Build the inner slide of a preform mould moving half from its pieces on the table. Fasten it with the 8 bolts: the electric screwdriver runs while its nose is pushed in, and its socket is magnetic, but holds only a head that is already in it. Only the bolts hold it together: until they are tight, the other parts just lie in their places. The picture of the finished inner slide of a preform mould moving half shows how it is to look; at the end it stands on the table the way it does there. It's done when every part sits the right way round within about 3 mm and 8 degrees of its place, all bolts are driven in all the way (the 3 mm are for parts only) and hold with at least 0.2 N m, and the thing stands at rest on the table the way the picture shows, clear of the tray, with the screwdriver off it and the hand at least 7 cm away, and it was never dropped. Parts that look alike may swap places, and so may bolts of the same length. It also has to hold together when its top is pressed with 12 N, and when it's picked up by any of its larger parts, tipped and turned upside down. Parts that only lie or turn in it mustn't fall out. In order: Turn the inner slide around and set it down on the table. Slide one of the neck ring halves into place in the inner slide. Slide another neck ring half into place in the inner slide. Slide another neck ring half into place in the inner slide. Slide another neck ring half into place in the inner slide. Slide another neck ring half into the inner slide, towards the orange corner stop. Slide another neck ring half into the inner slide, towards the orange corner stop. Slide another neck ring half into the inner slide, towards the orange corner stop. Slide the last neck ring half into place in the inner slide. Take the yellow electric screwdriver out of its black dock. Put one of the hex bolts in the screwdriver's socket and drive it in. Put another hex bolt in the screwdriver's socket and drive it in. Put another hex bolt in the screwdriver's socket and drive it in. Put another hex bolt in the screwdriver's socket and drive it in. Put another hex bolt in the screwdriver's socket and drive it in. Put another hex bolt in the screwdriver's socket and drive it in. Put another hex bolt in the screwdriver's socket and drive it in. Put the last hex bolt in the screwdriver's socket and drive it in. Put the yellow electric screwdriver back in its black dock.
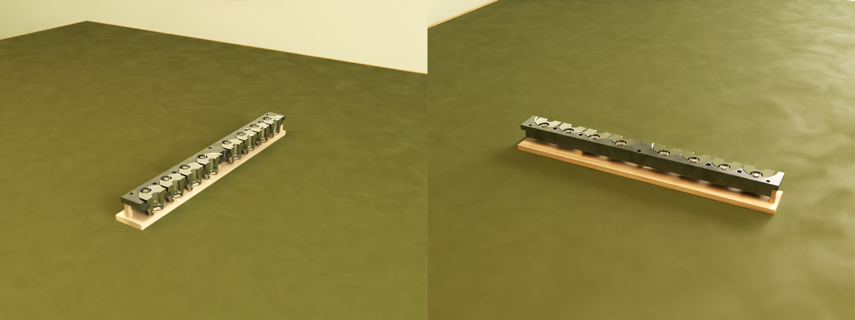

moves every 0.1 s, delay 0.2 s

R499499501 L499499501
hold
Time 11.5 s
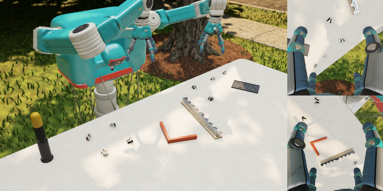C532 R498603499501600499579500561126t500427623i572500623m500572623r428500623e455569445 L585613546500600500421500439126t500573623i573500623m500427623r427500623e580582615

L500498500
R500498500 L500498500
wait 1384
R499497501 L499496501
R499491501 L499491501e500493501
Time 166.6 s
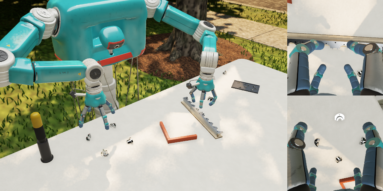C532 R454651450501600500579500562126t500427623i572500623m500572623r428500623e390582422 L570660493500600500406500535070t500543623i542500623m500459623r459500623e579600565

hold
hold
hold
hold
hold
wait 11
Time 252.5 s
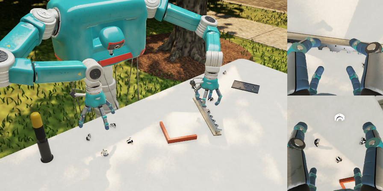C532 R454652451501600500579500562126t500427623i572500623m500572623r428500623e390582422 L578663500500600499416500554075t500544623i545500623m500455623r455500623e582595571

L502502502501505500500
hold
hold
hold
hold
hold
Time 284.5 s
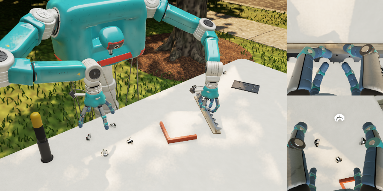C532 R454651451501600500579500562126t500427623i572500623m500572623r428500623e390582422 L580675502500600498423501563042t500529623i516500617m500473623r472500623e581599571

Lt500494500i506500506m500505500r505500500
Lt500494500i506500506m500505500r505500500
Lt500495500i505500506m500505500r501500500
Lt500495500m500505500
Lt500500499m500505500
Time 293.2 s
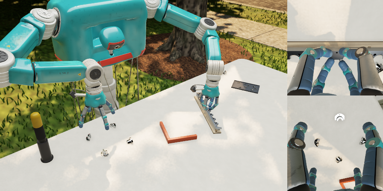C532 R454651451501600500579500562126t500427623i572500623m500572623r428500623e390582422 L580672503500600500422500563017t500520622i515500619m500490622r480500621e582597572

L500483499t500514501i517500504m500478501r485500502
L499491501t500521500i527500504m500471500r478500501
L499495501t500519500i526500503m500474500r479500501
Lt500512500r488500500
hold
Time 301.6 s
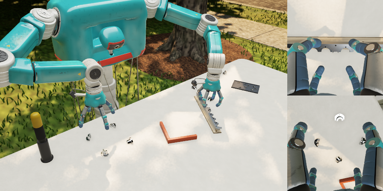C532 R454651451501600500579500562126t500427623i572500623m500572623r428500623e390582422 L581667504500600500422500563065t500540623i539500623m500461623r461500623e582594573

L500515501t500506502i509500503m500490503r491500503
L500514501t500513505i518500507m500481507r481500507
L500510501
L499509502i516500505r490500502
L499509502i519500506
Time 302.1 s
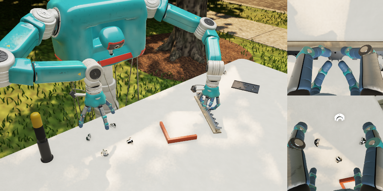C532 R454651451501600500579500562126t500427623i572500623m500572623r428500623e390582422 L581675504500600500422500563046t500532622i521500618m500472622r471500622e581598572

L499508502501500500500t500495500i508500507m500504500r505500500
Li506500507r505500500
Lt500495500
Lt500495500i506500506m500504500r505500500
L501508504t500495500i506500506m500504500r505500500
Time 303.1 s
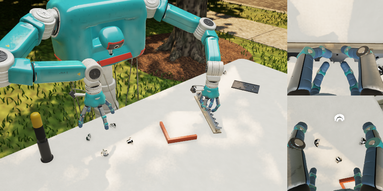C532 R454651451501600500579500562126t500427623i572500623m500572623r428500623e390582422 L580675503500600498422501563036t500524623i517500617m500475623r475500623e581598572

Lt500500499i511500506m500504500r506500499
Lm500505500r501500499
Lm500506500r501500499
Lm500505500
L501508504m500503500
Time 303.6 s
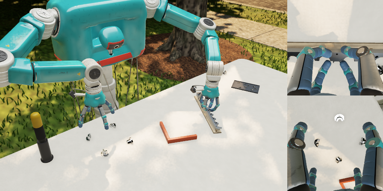C532 R454651451501600500579500562126t500427623i572500623m500572623r428500623e390582422 L581675503500600498422501563031t500524623i518500617m500480623r476500624e581598572

L501503504t500491497i500500503m500512494r513500495
L501498504t500482492i488500497m500525485r526500487
L500490504t500475486i478500489m500534475r534500478
L500483503501499499500t500480489i482500491m500524484r525500486
L498480502500493499500i490500495m500526482r527500483
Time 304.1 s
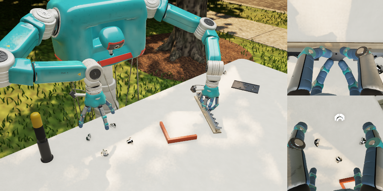C532 R454652450501600500579500562126t500427623i572500623m500572623r428500623e390582422 L581674504500600500422500563019t500519622i509500615m500486622r481500622e581597573

L494480500500486500500i499500501m500525482r528500482
L492491501500480500500t500490495i497500502m500522484r520500487
L492496501500477500500t500489495i496500502m500523483e498506503
L491498502500476500500i496500501
L490498502500475500500t500488493i495500500m500524481r521500484
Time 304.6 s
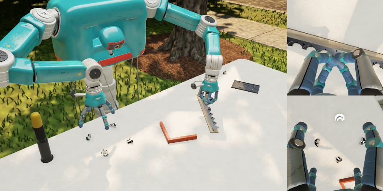C532 R454651450501600500579500562126t500427623i572500623m500572623r428500623e390582422 L578668504500600500408500539000t500508617i500500609m500494619r492500618e582596574

L490499502500475500500t500487492i494500500r522500483
L490499501500476500500m500524480r522500483
L490499501500476500500r523500483
L491498502500475500500t500488492i499500503m500523481
L491498502500475500500r524500482
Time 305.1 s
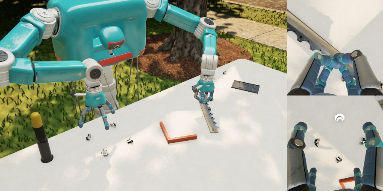C532 R454651451501600500579500562126t500427623i572500623m500572623r428500623e390582422 L573668505500600500400500494000t500506617i494500607m500497618r492500619e581599575

L491499501500476500500
L491499501500476500500t500487492i499500503m500523481r525500482
L491498502500476500500r525500481
L491498502500476500500t500487491
L491499502500476500500t500486491i498500502m500524480r526500480
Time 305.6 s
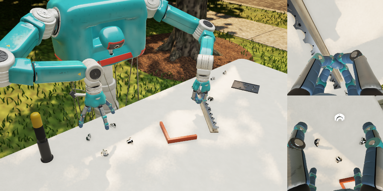C532 R454651451501600500579500562126t500427623i572500623m500572623r428500623e390582422 L568668505500600500413500450000t500506618i494500607m500498619r492500620e580602576

L491499502500475500500t500486490i498500501m500525479
L491498503500475500500r527500479
L491498502500476500500t500485490
L491498502500476500500
L491498502500476500500
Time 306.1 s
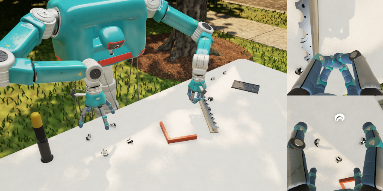C532 R454651451501600500579500562126t500427623i572500623m500572623r428500623e390582422 L563668506500600500445500417000t500506619i493500608m500498620r492500620e579605576

L490498501500476500500i498500501m500525478r528500479
L490498501500475500500t500485489
L491499502500475499500m500526478r528500478
L491499502500476499500i497500500
L491499502500476500500
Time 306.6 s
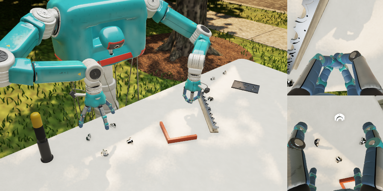C532 R454651451501600500579500562126t500427623i572500623m500572623r428500623e390582422 L559668506500600500488500401000t500506619i493500608m500498620r492500621e577609577

L491499502500475500500t500484489m500526477
L492499503500476500500
L492502502500480500500
L494504501500484500500r529500477e493512501
L497504501500490500500
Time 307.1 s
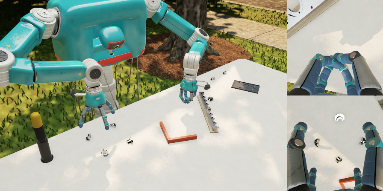C532 R454651451501600500579500562126t500427623i572500623m500572623r428500623e390582422 L554669507500600500531500405000t500506620i493500608m500498620r492500621e574614577

L499504500i497500500
hold
hold
hold
hold
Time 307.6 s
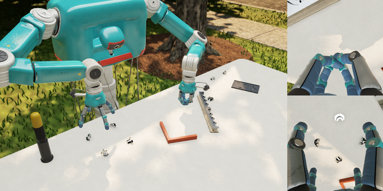C532 R454651451501600500579500562126t500427623i572500623m500572623r428500623e390582422 L553671507500600500539500408000t500506620i493500608m500498620r492500621e572616577

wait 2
L499493501t500487491i500500502m500522481r525500481
L499486501t500496497i508500508m500510492r514500491
L500481500t500511502i524500514m500487501r493500500
L500478500t500520504i532500515m500478503r482500502
L500480500t500514504i527500514m500483503r488500502
L500486501t500516502i524500507m500482502r483500502
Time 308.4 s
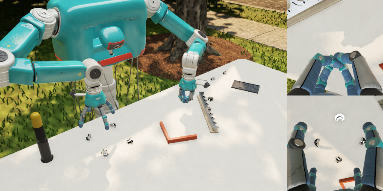C532 R454651451501600500579500562126t500427623i572500623m500572623r428500623e390582422 L553666507500600500539500408004t500510620i498500612m500492621r489500621e574614577

L499492501t500517500i521500502m500480501r482500501
Lt500522500i524500501m500476500r477500500
hold
hold
Li505500499
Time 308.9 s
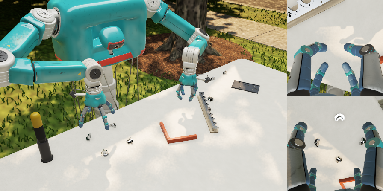C532 R454652451501600500579500562126t500427623i572500623m500572623r428500623e390582422 L553661507500600500539500408063t500539624i537500624m500463624r463500624e575613577

hold
hold
hold
hold
hold
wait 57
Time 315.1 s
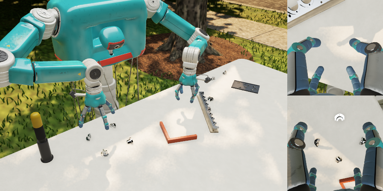C532 R454652451501600500579500562126t500427623i572500623m500572623r428500623e390582422 L553661507500600500539500408076t500545624i545500623m500455623r455500623e575613577

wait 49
L500498500
L505499500500506500500
L511500499500515500500t500501500i502500500m500499500r499500500
L520501499500525500500
L526501499500532500500t500502500i502500500m500498500r498500500
L529501498499536500500
L530502497499537500500t500502500i502500500m500498500r497500500
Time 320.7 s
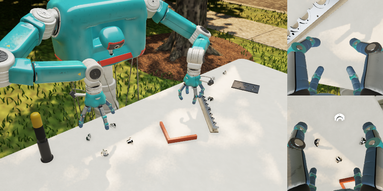C532 R454652451501600500579500562126t500427623i572500623m500572623r428500623e390582422 L561662507500600500506500400078t500546624i546500623m500454623r455500623e577608577

L530502497500536500500m500498500r498500500
L528502498500534500500t500502500i502500500m500498500r498500500
L524502497500530500500
L520502498500524500500
L514500499499517500500
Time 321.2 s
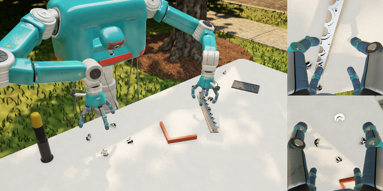C532 R454651451501600500579500562126t500427623i572500623m500572623r428500623e390582422 L577664505500600500445500416082t500548624i548500623m500452623r452500623e580601577

L509499500499511500500
L504499501500506500500
hold
hold
hold
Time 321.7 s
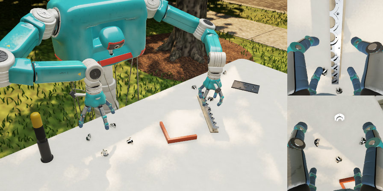C532 R454651451501600500579500562126t500427623i572500623m500572623r428500623e390582422 L581665505500600500430500428083t500548624i548500623m500452623r452500623e581600576

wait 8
L499504500
L499512501
L499517501
L498518501
L498516501
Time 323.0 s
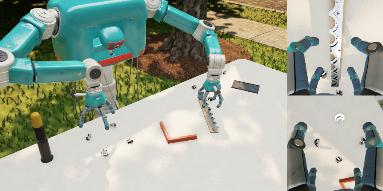C532 R454652451501600500579500562126t500427623i572500623m500572623r428500623e390582422 L581671505500600500430500428083t500548624i548500623m500452623r452500623e580602576

L500514501
L500512501
L499509501
L500505500
hold
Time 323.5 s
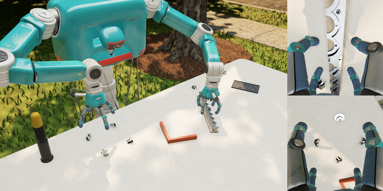C532 R454652451501600500579500562126t500427623i572500623m500572623r428500623e390582422 L581678505500600500430500428083t500548624i548500623m500452623r452500623e578606575

hold
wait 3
L499499501500501500500
L500500501
L500501501
L499502500
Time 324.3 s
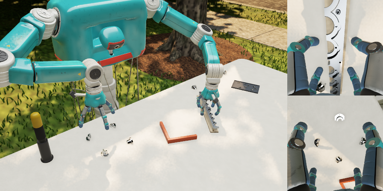C532 R454652451501600500579500562126t500427623i572500623m500572623r428500623e390582422 L581679505500600500430500429083t500548624i548500623m500452623r452500623e578607575

L499502500499500499500
L500501500
L500501501500500500500
hold
L500498500
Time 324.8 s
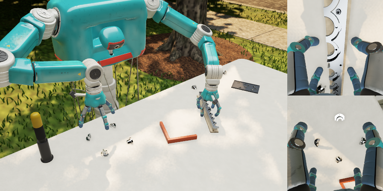C532 R454651451501600500579500562126t500427623i572500623m500572623r428500623e390582422 L581681505500600500430500429083t500548624i548500623m500452623r452500623e577607575

L499498500
hold
hold
hold
hold
hold
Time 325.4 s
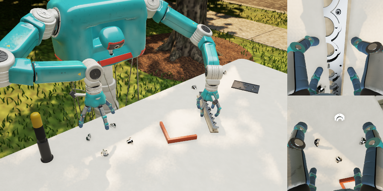C532 R454652451501600500579500562126t500427623i572500623m500572623r428500623e390582422 L581681505500600500430500429083t500548624i548500623m500452623r452500623e577607575

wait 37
L500497501
L500494501
L500493500t500496500i495500500m500505500r505500500
L500495500
Lt500496500i495500500m500505500r505500500
Lt500499500i499500500m500501500r501500500
Lt500494499i491500499m500509499r509500499
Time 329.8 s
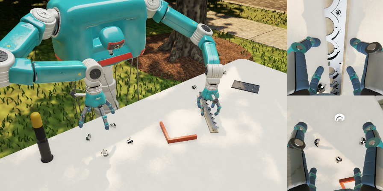C532 R454652451501600500579500562126t500427623i572500623m500572623r428500623e390582422 L581679505500600500430500429075t500545624i544500623m500456623r456500623e578607575

Lt500486497i480500496m500520496r520500496
Lt500478495i470500492m500530492r530500492
Lt500502501i504500501m500496501r496500501
Li514500503m500486503r486500503
Li520500504m500480504r481500504
Lt500506500i510500501m500490501r490500501
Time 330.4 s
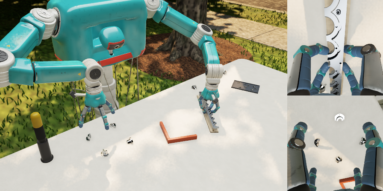C532 R454652451501600500579500562126t500427623i572500623m500572623r428500623e390582422 L581679505500600500430500429046t500532622i528500621m500472621r471500621e578607575

Li503500500m500497500r497500500
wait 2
Lt500499500i499500500m500501500r502500500
Lt500494500i491500499m500509499r509500499
Lt500485497i478500495m500522495r522500495
Lt500475493i466500488m500534488r534500488
